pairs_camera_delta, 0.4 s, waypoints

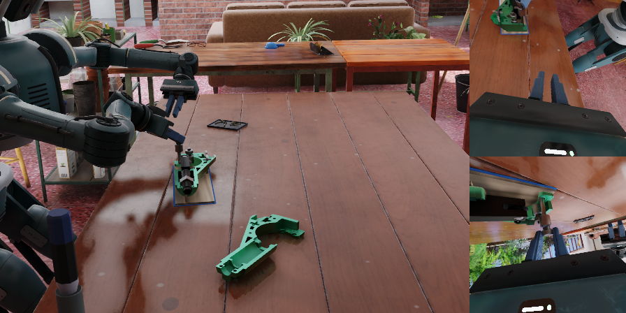R -156 -51 1627, 61 34 72, -69 -23 69, 21. L -196 -135 1874, -22 81 -55, -96 -7 27, 15. Base. Camera 591, -2 -94 -34

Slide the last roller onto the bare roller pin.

R: position x=+1 y=+19 z=+7 grip=-21 | L: position x=+0 y=+0 z=+0 | base forward=+0 left=+0 turn_left=+0.0
